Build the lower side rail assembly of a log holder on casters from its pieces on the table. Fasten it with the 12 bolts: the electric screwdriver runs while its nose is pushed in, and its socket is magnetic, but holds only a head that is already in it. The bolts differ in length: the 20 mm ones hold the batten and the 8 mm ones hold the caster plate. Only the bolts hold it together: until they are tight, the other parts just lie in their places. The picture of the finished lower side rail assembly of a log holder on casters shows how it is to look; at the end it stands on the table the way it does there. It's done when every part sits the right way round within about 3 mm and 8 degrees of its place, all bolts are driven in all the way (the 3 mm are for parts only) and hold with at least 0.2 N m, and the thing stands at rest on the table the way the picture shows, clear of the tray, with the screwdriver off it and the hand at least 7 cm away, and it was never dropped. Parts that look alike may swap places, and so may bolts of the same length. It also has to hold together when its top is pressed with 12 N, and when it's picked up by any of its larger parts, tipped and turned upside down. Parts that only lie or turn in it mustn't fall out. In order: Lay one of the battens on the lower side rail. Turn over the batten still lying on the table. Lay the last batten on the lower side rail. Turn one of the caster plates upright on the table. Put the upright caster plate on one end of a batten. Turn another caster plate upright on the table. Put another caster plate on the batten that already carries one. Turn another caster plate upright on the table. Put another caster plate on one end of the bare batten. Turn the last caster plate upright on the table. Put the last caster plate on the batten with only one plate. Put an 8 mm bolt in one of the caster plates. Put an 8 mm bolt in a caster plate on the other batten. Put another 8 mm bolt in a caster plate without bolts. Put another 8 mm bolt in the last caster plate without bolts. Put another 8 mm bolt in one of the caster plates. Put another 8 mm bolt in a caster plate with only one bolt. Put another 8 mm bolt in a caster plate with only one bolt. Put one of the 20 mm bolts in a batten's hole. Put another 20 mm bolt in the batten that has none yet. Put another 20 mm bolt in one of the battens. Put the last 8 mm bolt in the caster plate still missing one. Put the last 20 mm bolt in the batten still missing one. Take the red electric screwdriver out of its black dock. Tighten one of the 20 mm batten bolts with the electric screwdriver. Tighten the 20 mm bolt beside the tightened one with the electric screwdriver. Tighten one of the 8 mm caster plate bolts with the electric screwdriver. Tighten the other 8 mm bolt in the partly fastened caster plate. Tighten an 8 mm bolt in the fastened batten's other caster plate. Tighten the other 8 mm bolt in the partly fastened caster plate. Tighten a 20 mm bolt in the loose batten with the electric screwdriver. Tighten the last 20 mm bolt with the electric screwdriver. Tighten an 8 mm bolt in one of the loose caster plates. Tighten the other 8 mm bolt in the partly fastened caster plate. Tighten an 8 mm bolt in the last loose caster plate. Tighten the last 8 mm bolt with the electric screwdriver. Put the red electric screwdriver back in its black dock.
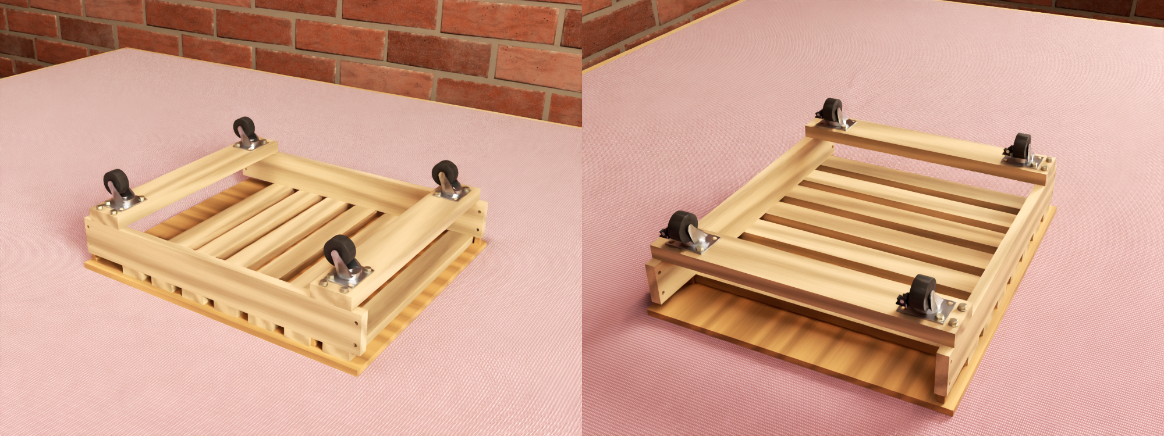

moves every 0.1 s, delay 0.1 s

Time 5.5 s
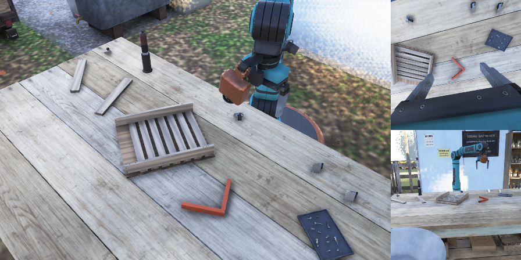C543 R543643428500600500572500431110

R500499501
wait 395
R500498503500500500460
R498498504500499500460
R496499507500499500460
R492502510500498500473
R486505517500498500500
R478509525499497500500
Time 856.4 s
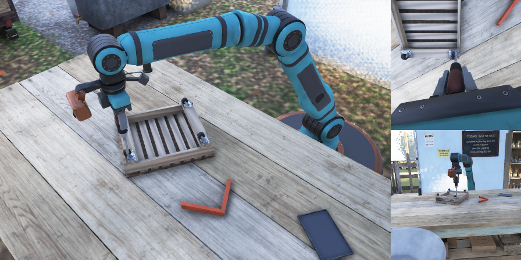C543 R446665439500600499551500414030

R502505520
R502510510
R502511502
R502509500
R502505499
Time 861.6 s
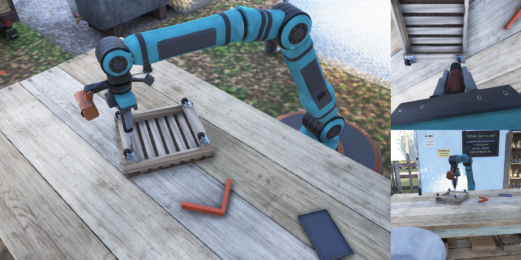C543 R448673445500600500551500414030

hold
hold
hold
R501498500
R501497500
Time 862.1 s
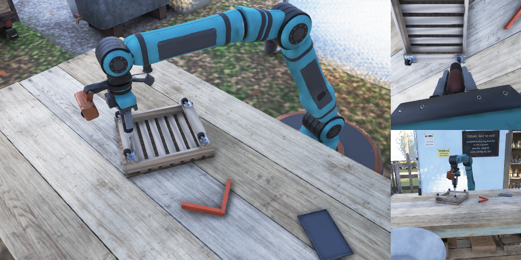C543 R448673445500600500551500414030

hold
R501496501
hold
hold
R502498501
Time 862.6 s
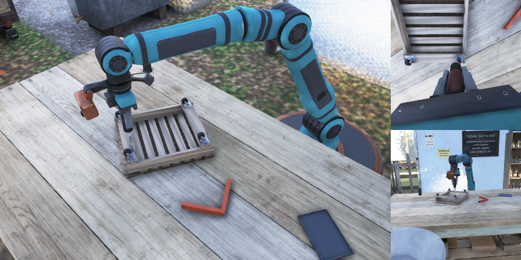C543 R448673445500600499551500414030

hold
hold
R501499500
R501500500
R501500500
hold
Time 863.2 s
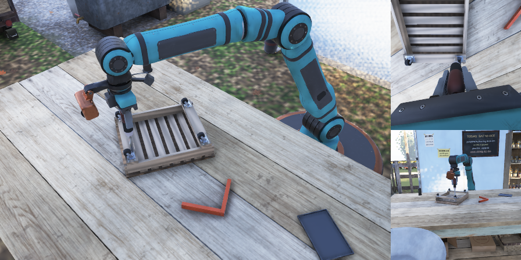C543 R448673445500600500551500414030

hold
hold
hold
hold
hold
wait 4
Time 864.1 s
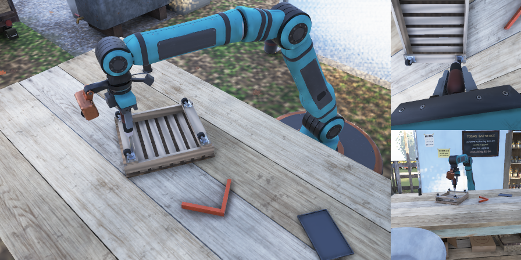C543 R448673445500600500551500414030

hold
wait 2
R501497500
hold
R501496500
R502496500
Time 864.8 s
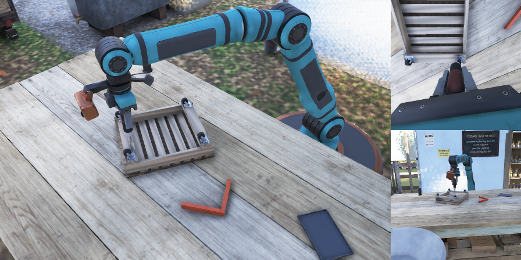C543 R448673445500600500551500414030

hold
R502498500
R501499500
R501500500
hold
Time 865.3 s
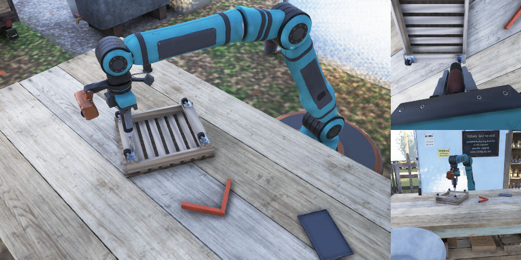C543 R448673445500600499551500414030

hold
hold
hold
hold
R502499500
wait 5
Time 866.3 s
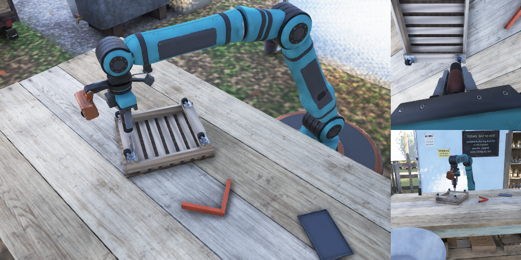C543 R448673445499600500551500414030

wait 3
R501498500
R501497500
R502496499
hold
R502496500
hold
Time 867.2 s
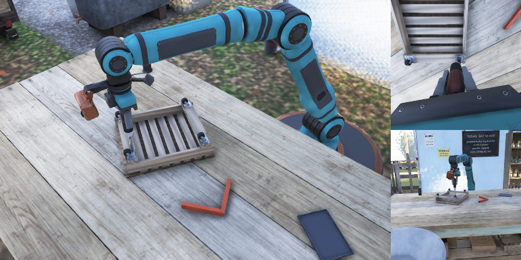C543 R448673445500600499551500414030

R501499501
hold
R501500500
hold
hold
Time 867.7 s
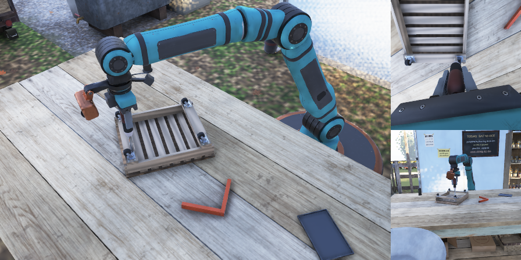C543 R448673445500600500551500414030

R502499499
hold
hold
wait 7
R502500500
R502502500
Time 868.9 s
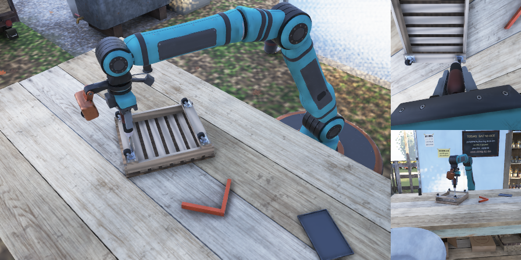C543 R448673445499600500551500414030

hold
R501503500
hold
hold
R502502500
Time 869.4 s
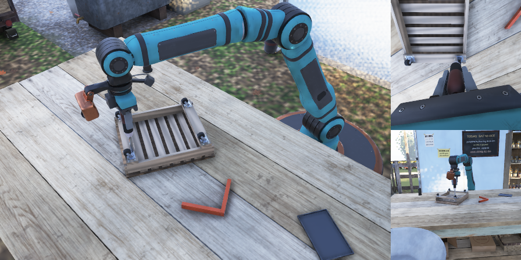C543 R448674445499600500551500414030

R502503500
hold
R501502500
R501503500
hold
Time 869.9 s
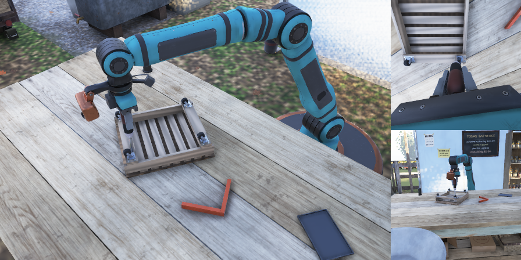C543 R448675445500600499551500414030

hold
hold
R502503500
hold
hold
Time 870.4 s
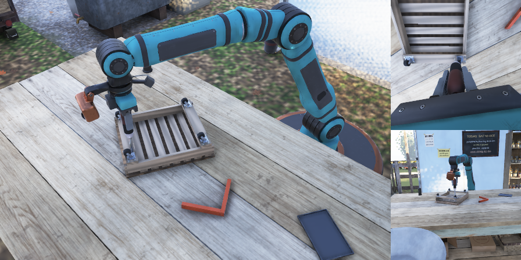C543 R448675445499600500551500414030

R501503500
hold
hold
R501503500
hold
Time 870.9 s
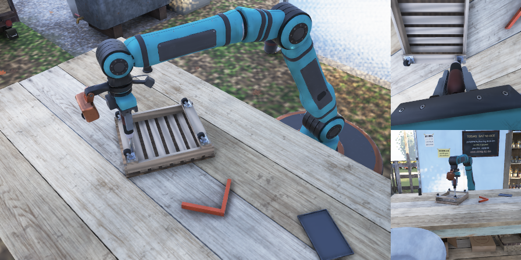C543 R448675445500600499551500414030

hold
R501503500
hold
R502504500
hold
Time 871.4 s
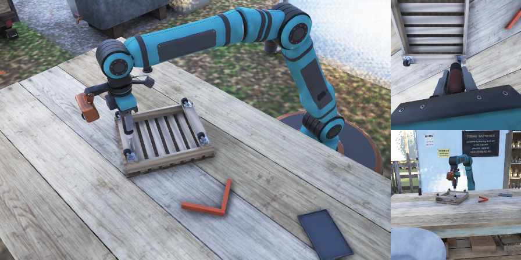C543 R448675445500600500551500414030

hold
hold
hold
hold
hold
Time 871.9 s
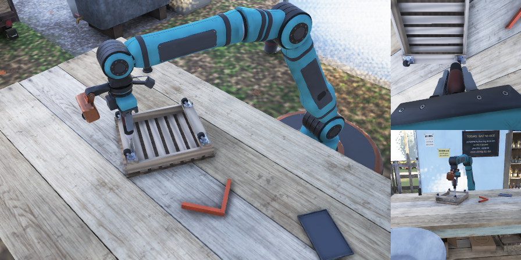C543 R448676445499600499551500414030

R501503500
hold
hold
hold
hold
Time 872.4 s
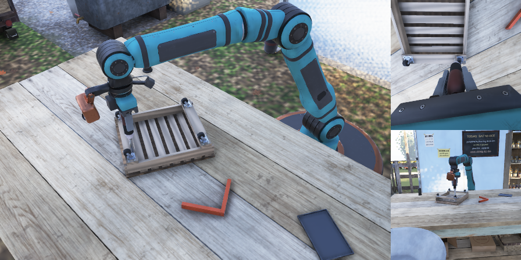C543 R448676445500600500551500414030

hold
hold
hold
hold
hold
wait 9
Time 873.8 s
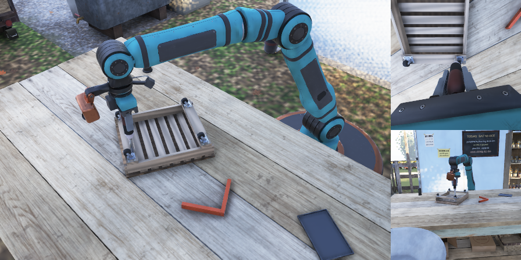C543 R448676445500600499551500414030

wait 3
R501500500
R501498500
R501493500
R501487501
R500475504
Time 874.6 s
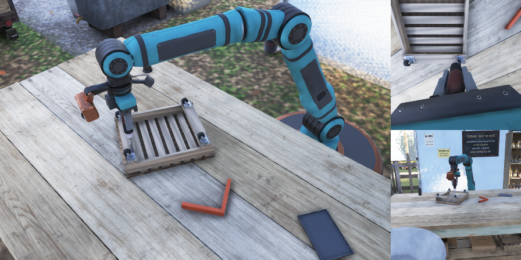C543 R448674445500600500551500414030

R499460509
R492460522
R483469537
R476482550
R474491555
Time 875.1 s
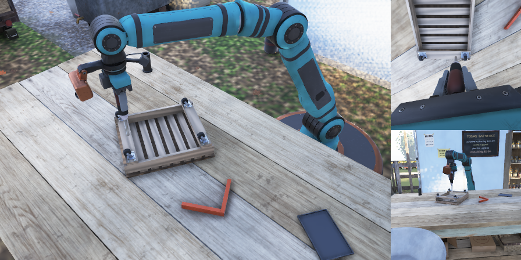C543 R442661457500600499551499414030

R474497556
R474500555
R478505547
R483511537
R490515524
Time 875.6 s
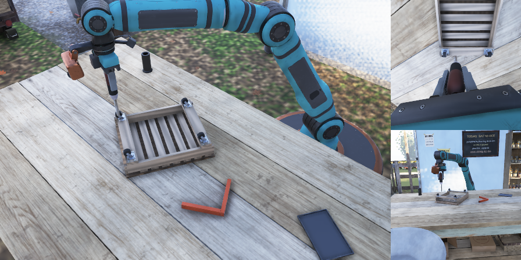C543 R431663480500600499551499414030

R494516515
R498514507
R500510503
R501507501
R501505500
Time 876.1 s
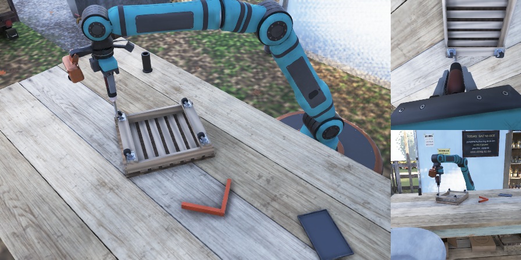C543 R429669484500600499551500414030

R501503500
R501501500
hold
hold
R502498500
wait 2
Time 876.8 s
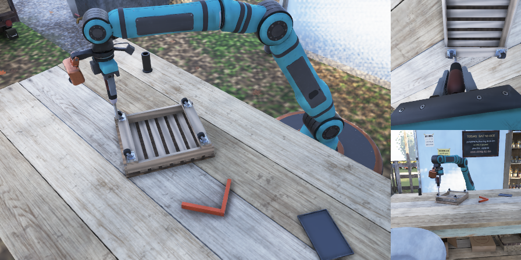C543 R429671484500600499551500414030

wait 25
R501498501
R502499502
R503500503
R504501504
R504500503
R503500503
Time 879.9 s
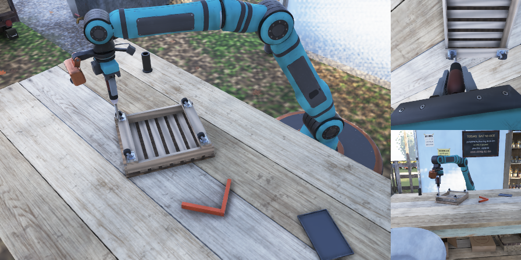C543 R430672485500600499551500414030

hold
R502499501
R502499500
R502500500
R501500500
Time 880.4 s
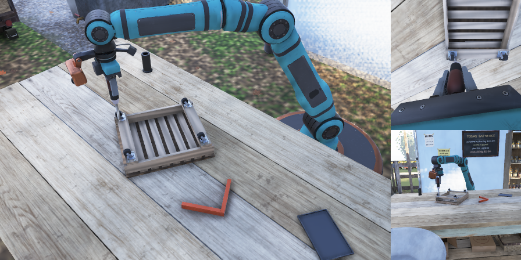C543 R430673485500600499551500414030

hold
R501499500
hold
R502499500
hold
